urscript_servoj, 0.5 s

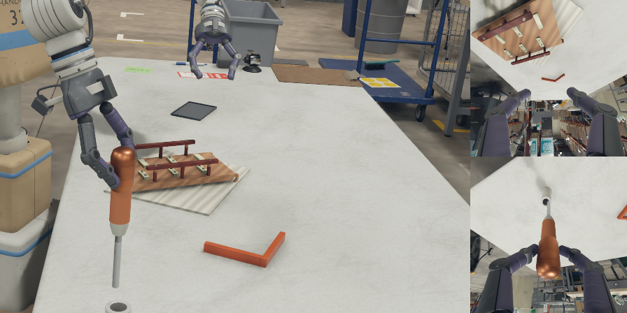R joints 123 54 -125 59 -64 17 12, 537 -552 316, 45 -1 -89, 6 100 2, 29, tips 0 -23 145, 0 22 145. L joints 113 68 -123 110 -33 19 -16, 431 260 251, 30 -64 -71, 91 42 0, 60, tips 0 38 146, 0 -38 147. Torso joints 529. Base. Camera 925 -1479 739, -22 91 -36, 96 27 9
servoj([2.1422, 0.9385, -2.1864, 1.0353, -1.1109, 0.3017, 0.2175]) # right
rq_move(197) # right
set_thumb([0.000, -0.023, 0.145]) # right
set_index([0.000, 0.022, 0.145]) # right
servoj([1.9678, 1.1856, -2.1382, 1.9283, -0.5707, 0.3368, -0.2712]) # left
rq_move(135) # left
set_thumb([0.000, 0.038, 0.146]) # left
set_index([0.000, -0.038, 0.147]) # left
set_torso([0.529])
set_base([0.000, 0.000, 0.0000])

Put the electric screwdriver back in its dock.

servoj([2.0831, 0.9108, -2.1926, 0.9566, -1.0630, 0.3275, 0.1943]) # right
rq_move(227) # right
set_thumb([0.000, -0.001, 0.136]) # right
set_index([0.000, -0.010, 0.130]) # right
servoj([1.9680, 1.1867, -2.1385, 1.9290, -0.5709, 0.3373, -0.2720]) # left
set_thumb([0.000, 0.039, 0.146]) # left
